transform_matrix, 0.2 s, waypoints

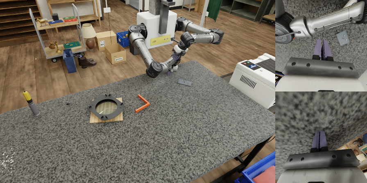R 230 33 15, -11 -19 -98, -47 -86 22, 1. L 390 -60 289, -32 -19 -93, -4 98 -19, 6. Base. Camera 1309 -844 942, -68 34 -65, 45 89 0
right matrix: 0.878 -0.466 -0.110 0.230 -0.479 -0.856 -0.193 0.033 -0.005 0.222 -0.975 0.015; gripper: 0.001
left matrix: -0.947 -0.037 -0.318 0.390 0.025 0.981 -0.190 -0.060 0.319 -0.188 -0.929 0.289; gripper: 0.006
base: 0.000 0.000 0.000

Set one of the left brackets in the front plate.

right matrix: 0.878 -0.466 -0.110 0.230 -0.479 -0.856 -0.192 0.033 -0.004 0.222 -0.975 0.017; gripper: 0.004
left gripper: 0.008
